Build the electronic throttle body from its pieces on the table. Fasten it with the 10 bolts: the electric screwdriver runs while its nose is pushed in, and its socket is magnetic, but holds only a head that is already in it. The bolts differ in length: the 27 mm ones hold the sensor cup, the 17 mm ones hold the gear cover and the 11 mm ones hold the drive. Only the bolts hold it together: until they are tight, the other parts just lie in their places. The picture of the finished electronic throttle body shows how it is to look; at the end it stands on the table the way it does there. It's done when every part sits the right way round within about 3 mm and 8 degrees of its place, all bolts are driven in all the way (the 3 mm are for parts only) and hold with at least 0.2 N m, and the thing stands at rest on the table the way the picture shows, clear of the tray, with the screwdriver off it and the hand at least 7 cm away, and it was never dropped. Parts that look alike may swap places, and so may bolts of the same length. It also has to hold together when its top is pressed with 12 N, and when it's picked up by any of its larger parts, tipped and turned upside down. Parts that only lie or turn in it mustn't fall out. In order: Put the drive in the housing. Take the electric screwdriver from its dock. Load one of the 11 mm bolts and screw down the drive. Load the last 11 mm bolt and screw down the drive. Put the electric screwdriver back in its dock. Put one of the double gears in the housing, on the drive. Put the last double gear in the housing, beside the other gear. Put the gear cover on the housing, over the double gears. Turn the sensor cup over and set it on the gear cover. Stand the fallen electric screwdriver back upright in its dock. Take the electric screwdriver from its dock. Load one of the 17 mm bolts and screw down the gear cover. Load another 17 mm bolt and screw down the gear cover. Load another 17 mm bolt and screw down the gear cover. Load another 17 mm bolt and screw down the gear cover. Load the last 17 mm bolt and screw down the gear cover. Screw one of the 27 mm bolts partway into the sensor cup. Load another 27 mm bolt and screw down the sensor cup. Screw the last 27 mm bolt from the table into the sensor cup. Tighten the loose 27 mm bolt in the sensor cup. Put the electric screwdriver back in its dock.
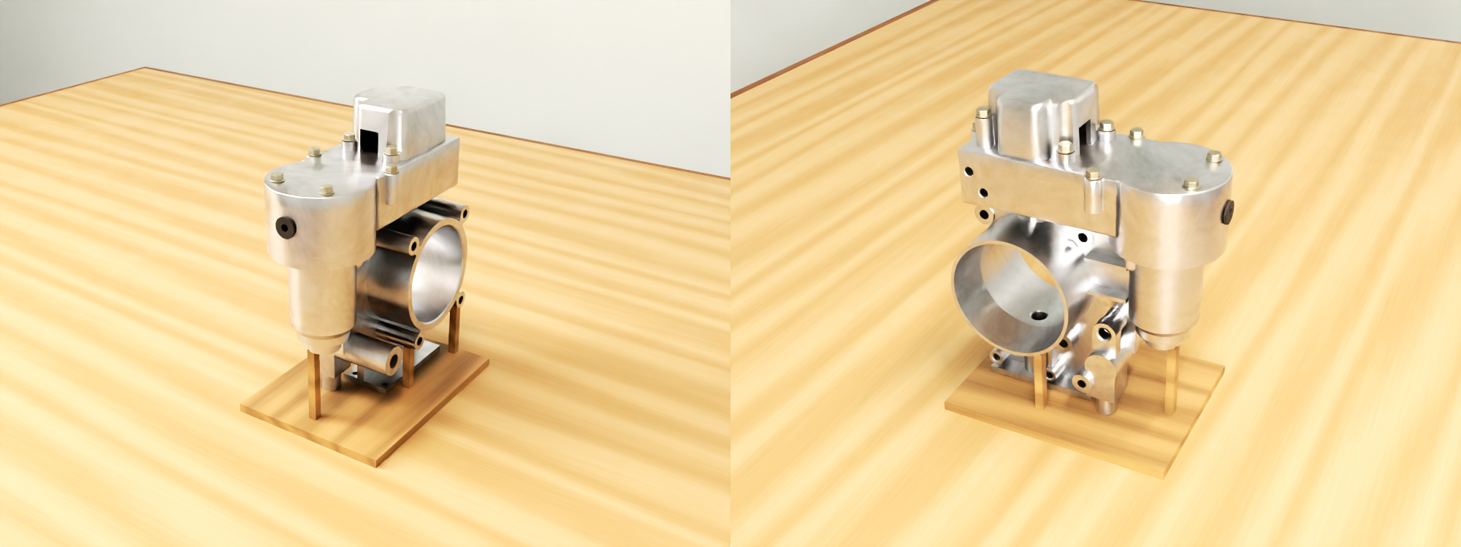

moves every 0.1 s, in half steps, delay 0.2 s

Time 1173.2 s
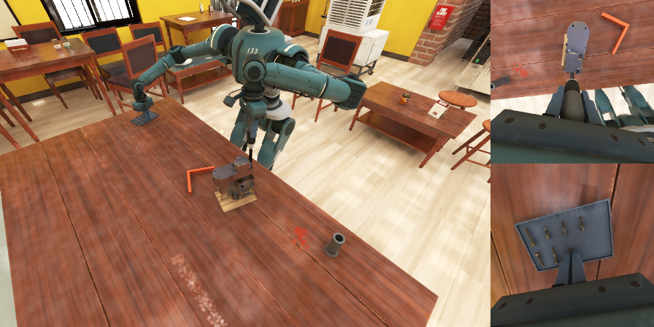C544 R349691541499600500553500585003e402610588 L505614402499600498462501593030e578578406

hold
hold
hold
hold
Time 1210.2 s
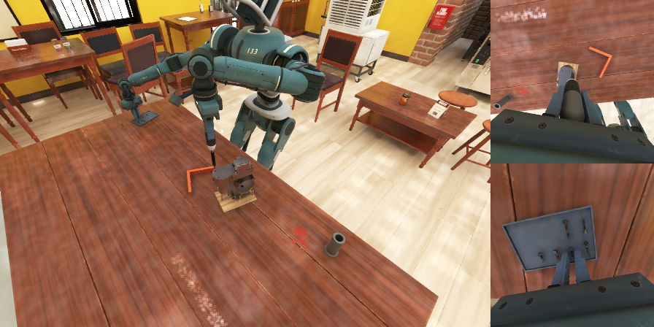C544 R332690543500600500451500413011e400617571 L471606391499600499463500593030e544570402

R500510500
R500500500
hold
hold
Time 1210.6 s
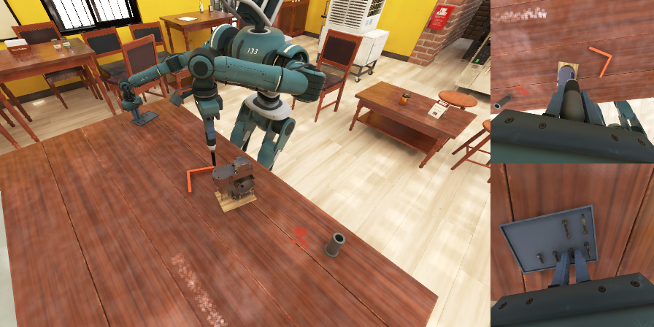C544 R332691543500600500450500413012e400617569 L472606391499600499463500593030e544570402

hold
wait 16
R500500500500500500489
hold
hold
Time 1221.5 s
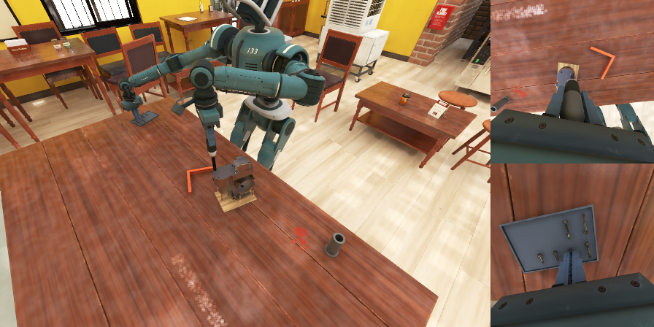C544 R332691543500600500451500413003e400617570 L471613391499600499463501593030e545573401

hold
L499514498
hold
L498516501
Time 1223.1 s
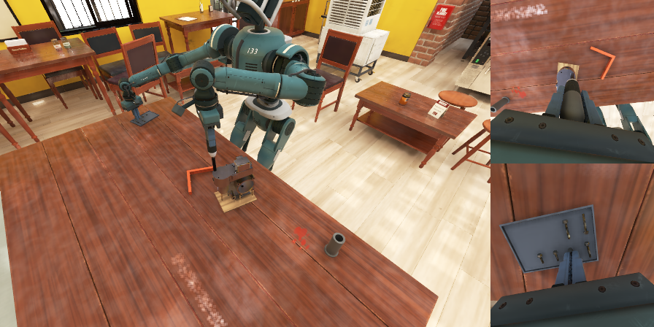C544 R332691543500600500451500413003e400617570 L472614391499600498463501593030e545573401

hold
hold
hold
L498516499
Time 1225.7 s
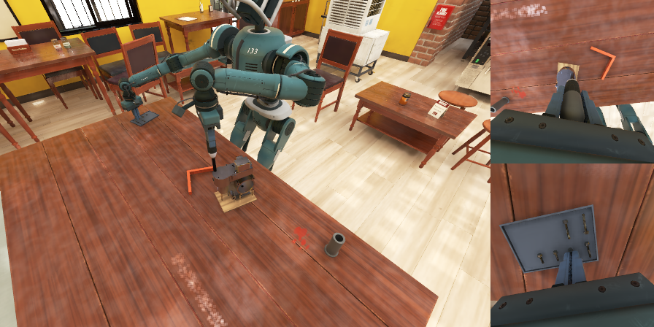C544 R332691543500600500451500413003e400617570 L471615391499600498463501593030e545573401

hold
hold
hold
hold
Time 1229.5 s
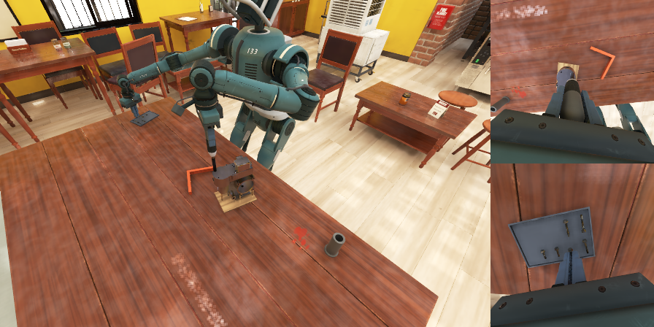C544 R333686542501600499451500413003e400615572 L472614391499600499463501593030e542583400

R564462462485504486500 L487454541500478500500e492450509
R576460448482506482500 L480458558500468500500e491440513
R587464443479506479500 L479468575500458500500e486446515
R593466441479506477500 L474470589500452500500e478448517
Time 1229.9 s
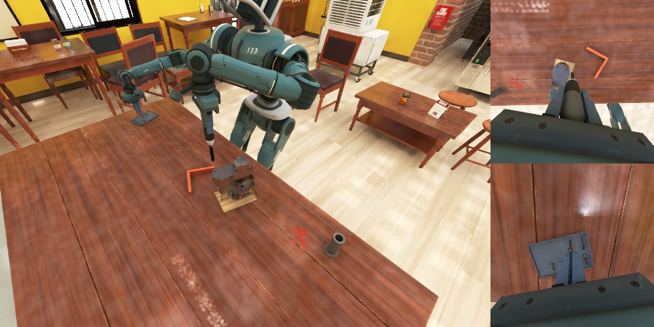C544 R344676535509599490447496415003e401614581 L469604397499600499451501587030e541575401

R592468443478506475500 L474472595500450500500e472450519
R591468442478506475500 L473472598500448500500
R590468438479506477500 L473476598502446499500
R589466436479506477500 L473476598502446499500
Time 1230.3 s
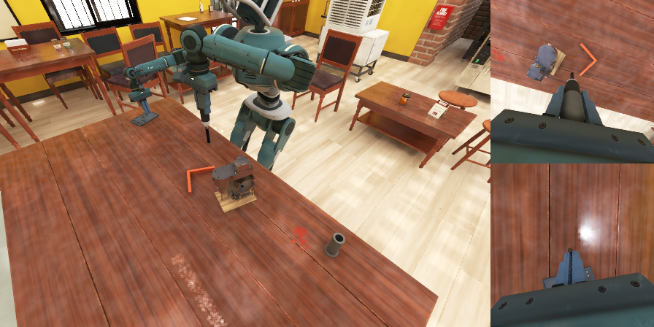C544 R363669523524594474443492418003e404615589 L464598417500600498424501565030e537563404

R589464436480506475500 L477478597500446500500e459460529
R592466437480506475500 L477478597500446500500
R592466439478506475500 L474478595501448502500
R591462440478506475500 L474478593500450500500
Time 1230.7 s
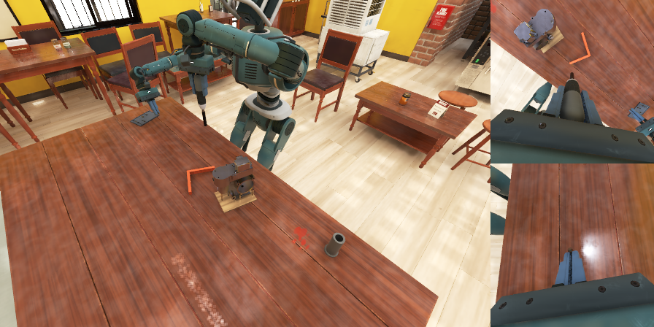C544 R382662509537584460438490423003e406616592 L458593437500600499405501530030e528556410

R589460440480506475500 L474478589500452500500
R588460438480504475500 L478480573500458500500
R586464439480504475500e506518492 L484484557500466500500
R587464441480504477500 L489490539501478502500
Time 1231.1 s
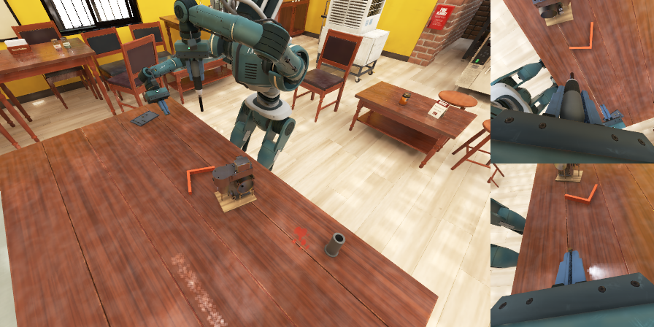C544 R402654496549569446433491427003e408619593 L453589457501600499400501495030e518547419

R588464445480504477500 L493494525501486502500
R586464445480504477500 L497496511
R586464445482504474500
R585462443482502474500
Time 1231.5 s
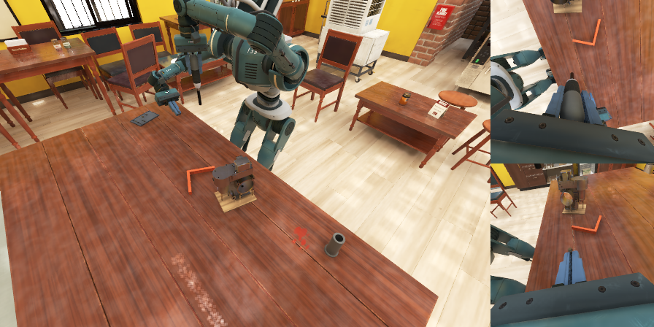C544 R420646483558551436429493430003e409624591 L451587465500600499402500479030e513543424

R585462443482502476500 L500500500
R580462447483502478500
R572462454484502480500
R558466464487502483500
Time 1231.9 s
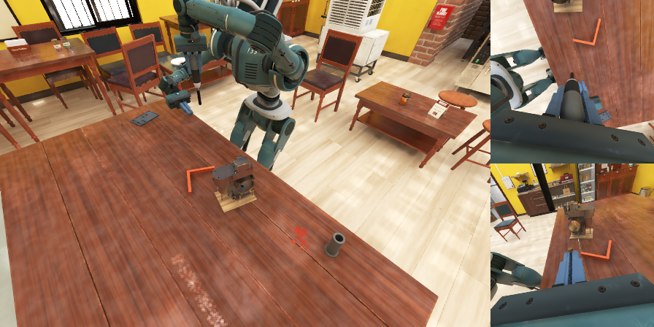C544 R439638471564531430427497432003e412632585 L451587465500600499402500479030e513543424

R544474472492502486500
R528480483495502491500
R514488492497500497500
R505494496498500499500
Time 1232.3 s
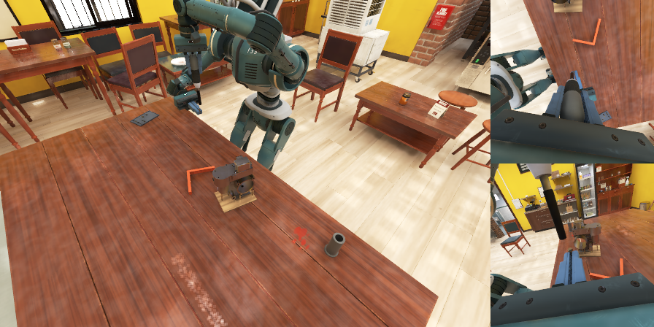C544 R450631464566517427426500433003e415639578 L451587465500600499402500479030e513543425

hold
hold
hold
hold
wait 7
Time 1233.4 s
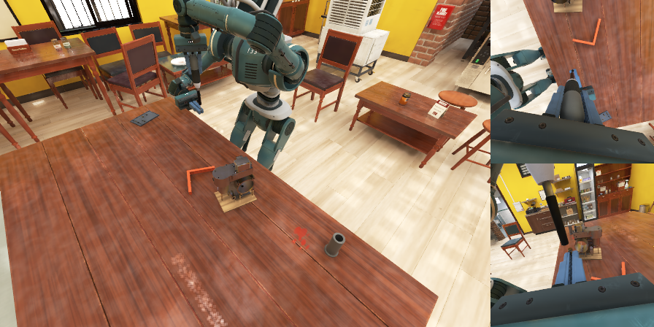C544 R451630463566515426425500433003e415640577 L451587465500600499402500479030e513543424

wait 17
R501498502
R501494504
R500490506
R500490506
R500490506
R499490504
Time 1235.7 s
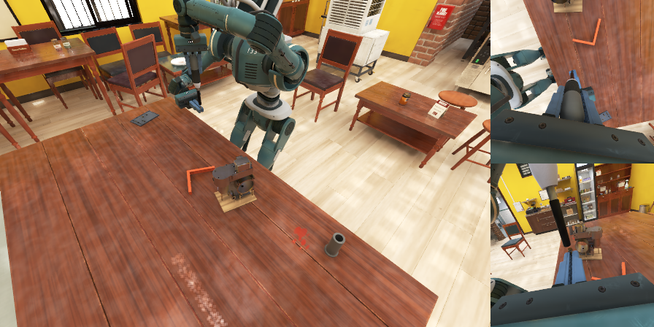C544 R451628464566515426425500433003e415639577 L451587465500600499402500479030e513543424

R499490502
R500492500
R501494498
R502496499
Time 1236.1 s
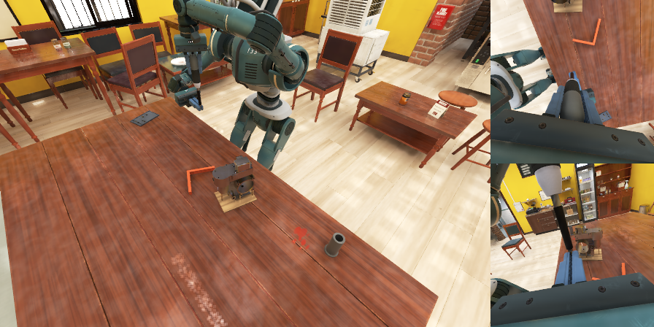C544 R451626465566515426425500433003e414638578 L451587465500600499402500479030e513543424

R502496501
R501496504
R499496504
R497496503
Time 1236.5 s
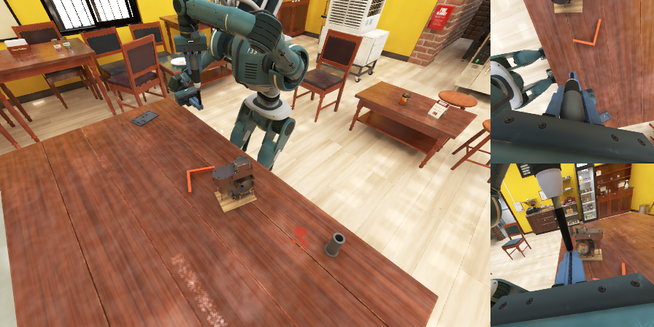C544 R451626465566516426425500433003e414638578 L451587465501600499402501479030e513543425

R498496499
R499496496 L499500498498506501500
R501496496 L500502500499522498500
R501498498 L500502500499540498500
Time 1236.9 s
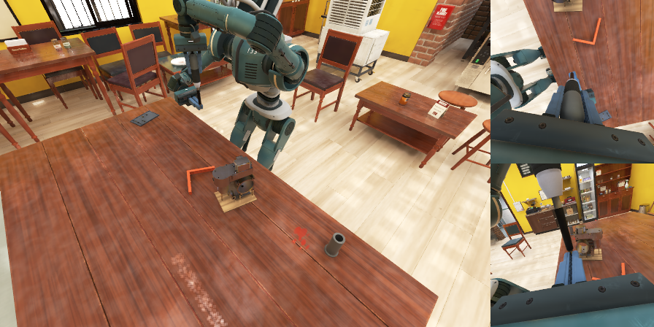C544 R451626465566516426426500433003e414637578 L451587465500600499402500480030e513543424

R500498500 L500502500500558500500
R501498502 L501500502500574500500
L498498501502586499500
L498500501500592500500
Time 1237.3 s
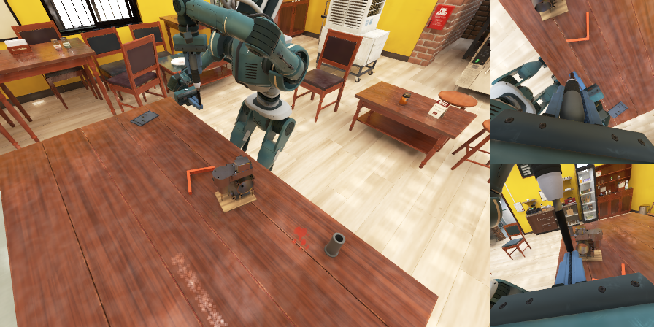C544 R451625465566515426425500433003e414638577 L450587465500600499401500514030e512545424

L498500501500594500500
L499500502500592500500
L499498502500584500500
L500498500500564500500
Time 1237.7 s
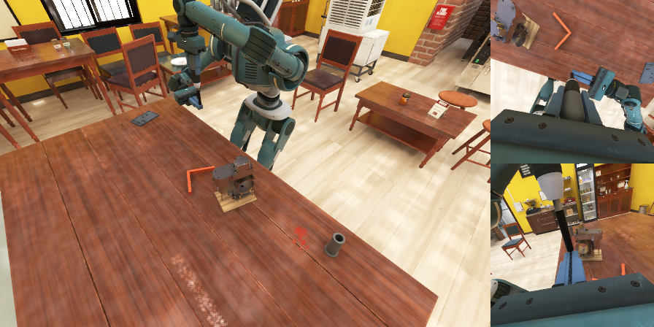C544 R451625465566516426425500433003e414637578 L450587465500600499431501573030e509551422

L500500500500532500500
hold
hold
hold
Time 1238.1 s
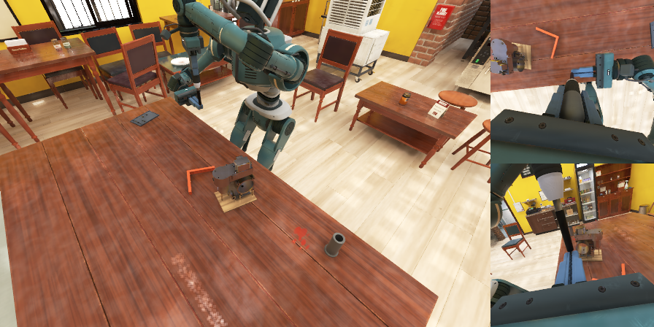C544 R451625465566516426425500433003e414637578 L450587465500600499463501593030e507554421

L500498500e495510497
Re504506499
hold
hold
hold
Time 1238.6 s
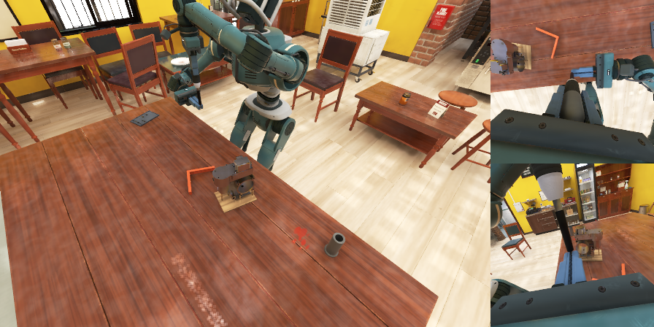C544 R451625465566515426425500433003e414638577 L450587465500600499463501593030e506555421

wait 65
R501500502500500500514
R501500502500500500504
R500500500
R500500500500500500496
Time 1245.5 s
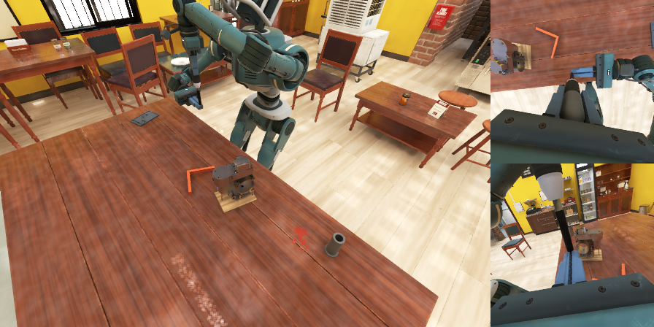C544 R451625465566515426425500433006e414638577 L450587465500600499462501593030e506555421

hold
hold
R500500500500500500503
hold
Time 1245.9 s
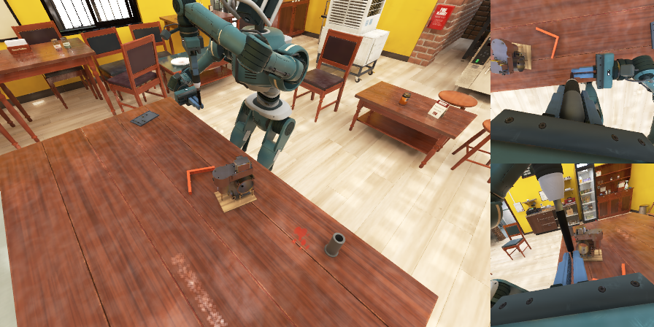C544 R451625465566515426425500433006e414638578 L450587465500600499462501593030e506555421

R497500503
R493498506
R487498512 L501498498
R481498520 L504500493e511492497
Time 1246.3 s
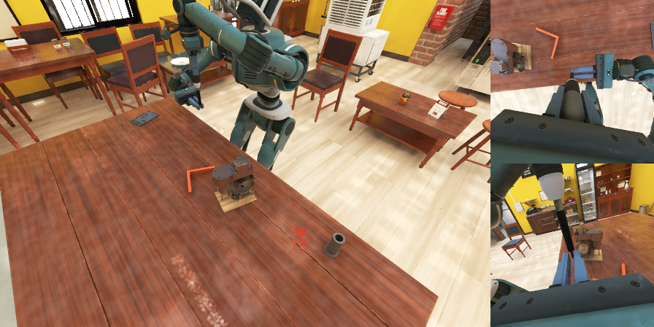C544 R451625465566515426425500433009e414638578 L450587465499600499462501593030e506555421

R471500529503500503500 L509500481e524486491
R461504539504498507500 L517500466e537484485
R449512545507498510500 L524500449e552484478
R438524550510498514500 L531502436
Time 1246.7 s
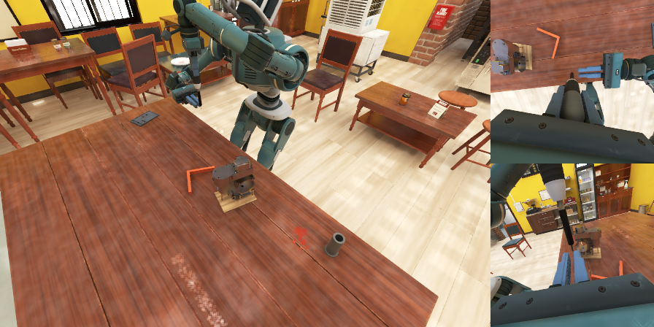C544 R447625469566517426425500433009e414636582 L451587463500600499463501593030e509554420

R428532553514498519500 L537502426e564504468
R424540552517498522500 L542502417e575498471
R419544551520498523500 L545502412
R415546552520498525500 L542504410
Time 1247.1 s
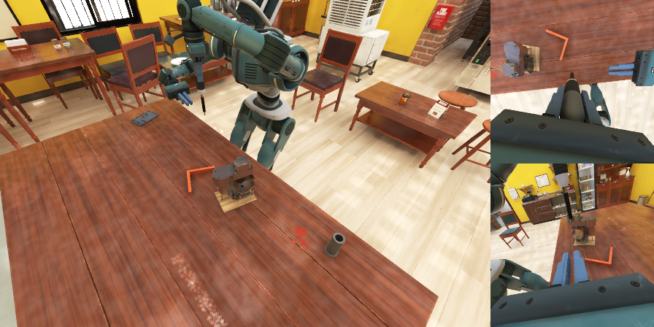C544 R434630480564529429426497432009e412630591 L457588450499600499462501593030e520553414

R412548555520498525505 L542508408500500500500e563522475
R415548559522498525500 L544508410
R418546560522496525500 L546506411
R419544558520496525500 L545506412e560508491
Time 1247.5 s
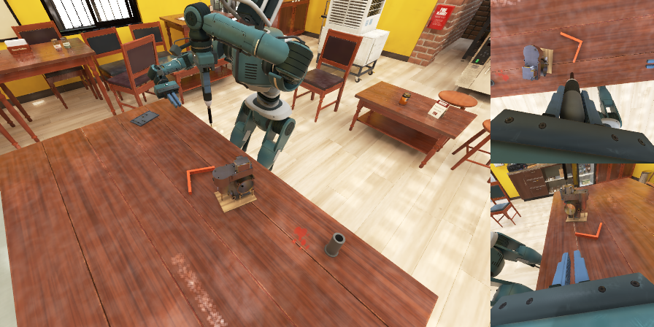C544 R416639491558549435428494431013e411622597 L466590431499600499462500593030e535556408

R419546558520496525500 L542506410
R418546560522496525500 L542504410
R418546560522496525503 L542510410
R415544559522496525500 L539512415e537516497
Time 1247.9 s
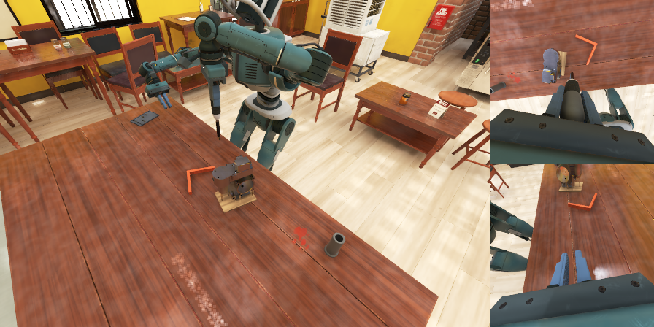C544 R398649504549568446431492428014e409616599 L476591411499600499462500593030e548559405

R416542561522494525497 L534516425
R415540559522494525500 L529522437
R415542557522496525500 L524532453
R417544556521496523500 L514538469
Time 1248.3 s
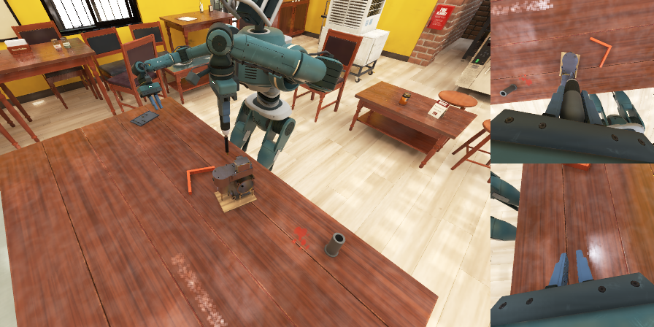C544 R380659517537584460435492424016e408614598 L484594393499600499463500593030e555563404

R415544557521494523500 L507540483
R415544557524494524500 L503536495
R417542556524494524500 L502528499
R415544557521494523500 L501518502
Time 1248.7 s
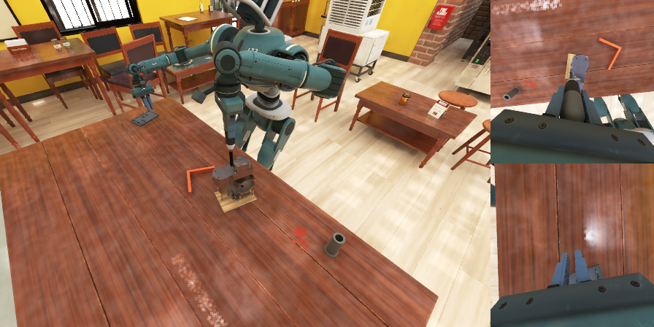C544 R362668530523594475440494421012e405614594 L488602386499600499463500593030e559568403

R422544553519494521500 L499508502
R435544549518496518500 L499502502
R451540538515498514500
R466534525510498512500
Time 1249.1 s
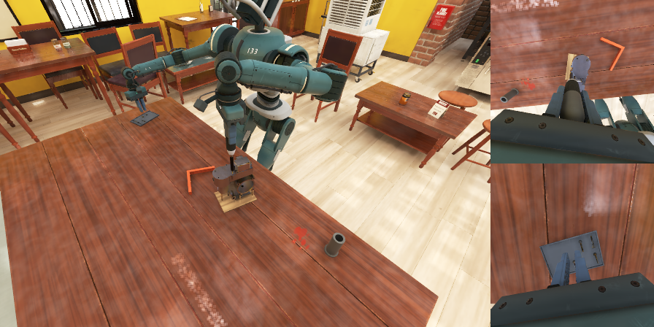C544 R344677542509599491444498417012e403615587 L488607386499600499462500593030e560570403

R479526515507498508500
R489518505
R496510501
R498504501
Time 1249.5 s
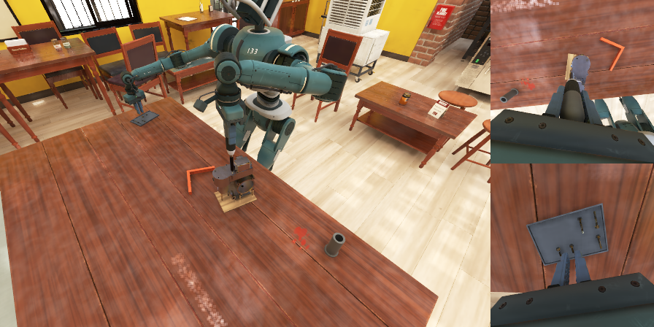C544 R337684549501600500445501416012e402616582 L488607386499600499462500593030e560570403

R500502500
hold
hold
hold
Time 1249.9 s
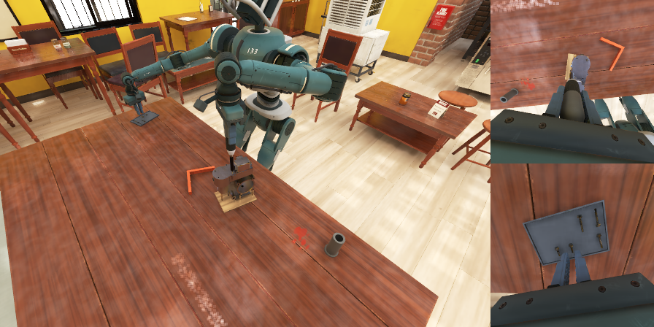C544 R336686549501600500445501416012e402617581 L488607386499600499462500593030e560570403

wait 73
R500504500
R498508501
R498510501
R500510500500498500500
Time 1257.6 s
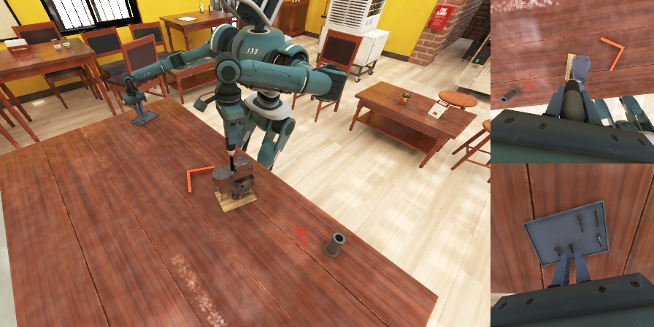C544 R336686549501600500445500416012e402617581 L488607386499600499462500593030e560570403

R501510502
R501510502
R500510500
R500510500
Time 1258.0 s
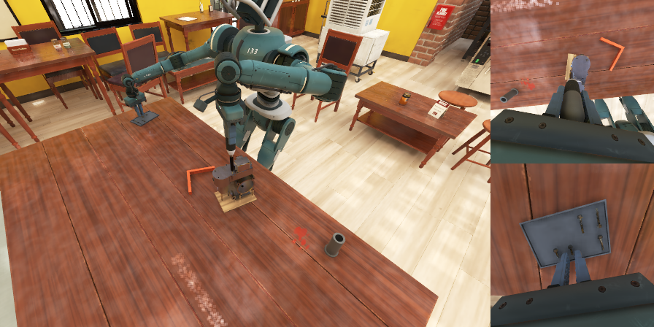C544 R336688549501600500446501416012e402618580 L488607386499600499462500593030e560570403

R501512502
R501512502
R500510500
R500508500
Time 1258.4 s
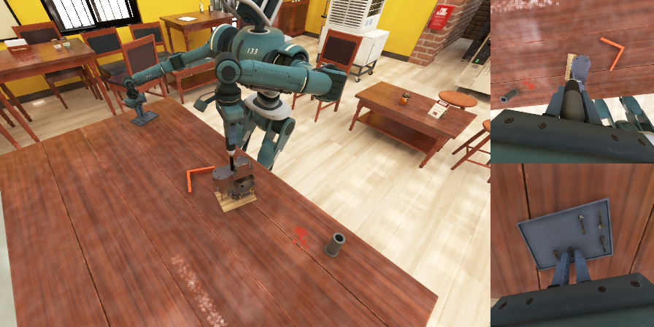C544 R336690549501600500446501416012e402618579 L488607386499600499462500593030e560570403

R500500500
hold
hold
hold
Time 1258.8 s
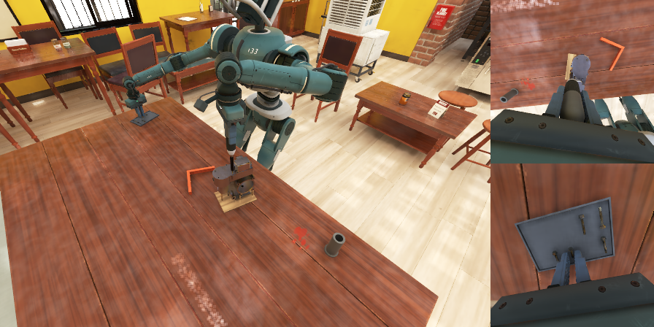C544 R336691549501600500446501416012e402619579 L488607386499600499462500593030e560570403

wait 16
R500500500500500500488
hold
hold
hold
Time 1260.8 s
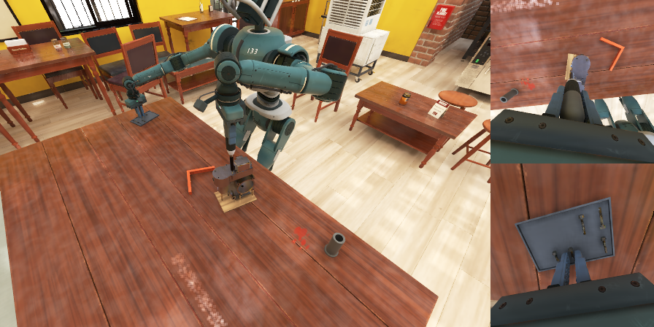C544 R336691549501600500446501416008e402619579 L488607386499600499462500593030e560570403

hold
hold
hold
hold
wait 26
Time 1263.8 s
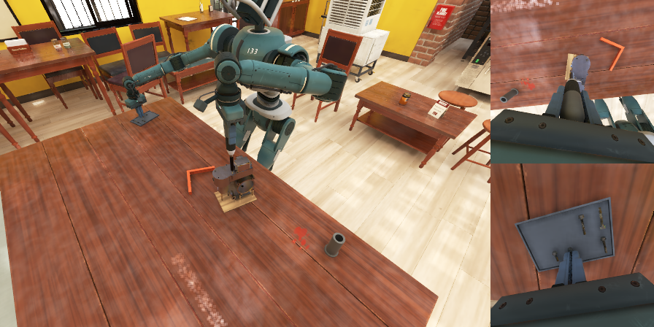C544 R336691549501600500446501416003e402619579 L488607386499600499462500593030e560570403

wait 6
L500502500
L502506499
L502510499
L502510501
L501508502
L500506500
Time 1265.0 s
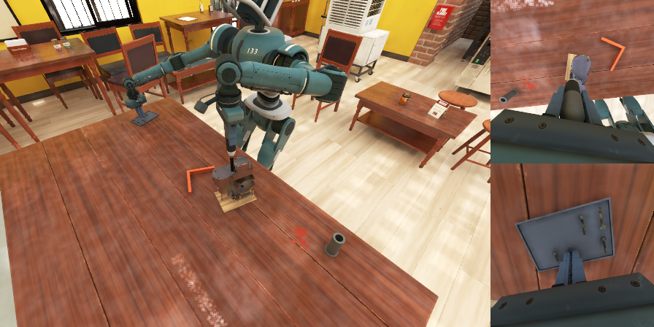C544 R336691549501600500446501416003e402619579 L488609386499600499462500593030e560570402

hold
L500500500
hold
hold
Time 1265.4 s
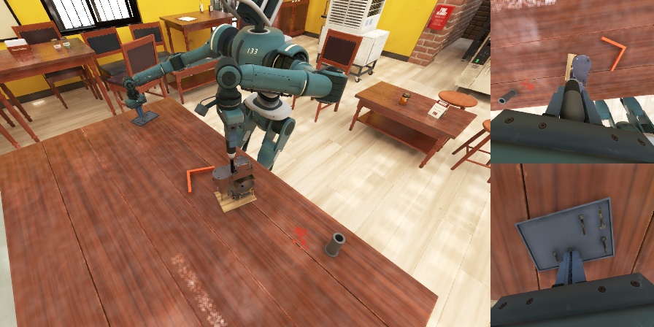C544 R336691549501600500446501416003e402619579 L488610386499600499462500593030e560571402

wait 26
L500500500
L500506500
L502510499
L500512500
L500512500
L500514500
